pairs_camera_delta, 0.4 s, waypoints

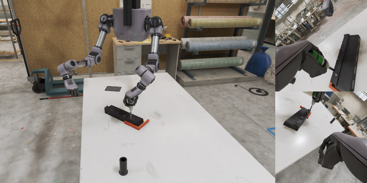R -466 40 1431, -2 89 46, 64 36 -68, 0, tips 15 41 108, 21 50 109, 5 44 70, -11 41 62, -27 38 56. L -46 85 1290, -5 89 46, 98 -5 21, 29, tips 14 -24 124, 22 -68 125, 5 -68 125, -12 -43 56, -28 -40 51. Base. Camera 831, 2 -89 -45

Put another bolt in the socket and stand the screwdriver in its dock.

R: position x=+0 y=+0 z=+0 grip=+1 thumb thumb_x=+0 thumb_y=+1 thumb_z=+0 index index_x=+0 index_y=-1 index_z=+0 middle middle_x=+0 middle_y=+0 middle_z=+0 ring ring_x=+0 ring_y=+0 ring_z=+0 little little_x=+0 little_y=+0 little_z=+0 | L: position x=-11 y=+2 z=-3 rotation rx=+1.3 ry=+2.7 rz=-5.3 grip=-15 thumb thumb_x=+5 thumb_y=-34 thumb_z=-12 index index_x=+0 index_y=+17 index_z=-5 middle middle_x=-1 middle_y=+19 middle_z=-7 ring ring_x=+0 ring_y=+0 ring_z=+0 little little_x=+0 little_y=+0 little_z=+0
